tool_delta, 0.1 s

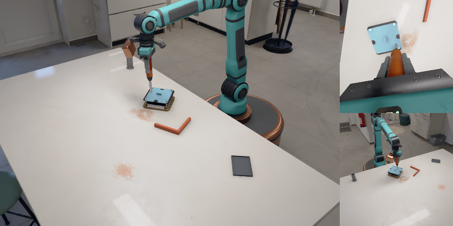R -102 721 1428, 4 100 -9, -23 -7 -97, 31. Base. Camera 1691, 0 57 82, 100 0 0

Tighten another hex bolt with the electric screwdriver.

R486506504507493500469 B500500500
